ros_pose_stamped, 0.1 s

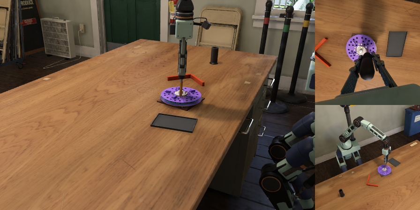R 532 295 152, 1 0 -100, -43 90 0, 32. Base. Camera 110 1312 509, 42 -81 -42, -89 -46 1
pose: {position: {x: 0.5319, y: 0.2949, z: 0.1518}, orientation: {x: -0.218, y: 0.976, z: 0.000, w: 0.004}}
gripper: {position: 0.0317}
base: {forward: 0.0000, left: 0.0000, turn_left: 0.000}

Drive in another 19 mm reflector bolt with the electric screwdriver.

pose: {position: {x: 0.5319, y: 0.2949, z: 0.1478}, orientation: {x: -0.218, y: 0.976, z: -0.001, w: 0.002}}
gripper: {position: 0.0000}
base: {forward: 0.0000, left: 0.0002, turn_left: 0.000}
